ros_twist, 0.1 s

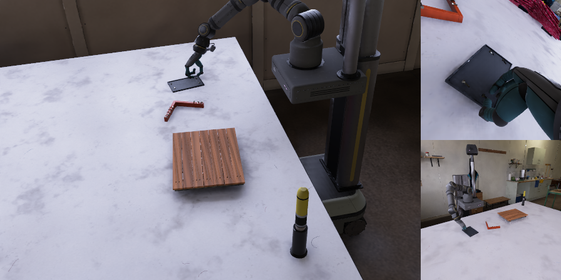R 492 -234 767, -15 19 -97, 98 14 -13, 5, tips 15 27 90, 15 52 92, 6 36 62. Base. Camera 687 1652 1802, -10 -80 -59, -98 17 -6

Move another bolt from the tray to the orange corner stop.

twist: {linear: {x: 0.003, y: -0.004, z: -0.004}, angular: {x: 0.00, y: 0.00, z: 0.00}}
gripper: {position: 0.005}
thumb: {thumb_x: 0.000, thumb_y: 0.000, thumb_z: 0.000}
index: {index_x: 0.000, index_y: 0.000, index_z: 0.000}
middle: {middle_x: 0.000, middle_y: 0.000, middle_z: 0.000}
cmd_vel: {linear: {x: 0.000, y: 0.000}, angular: {z: 0.00}}
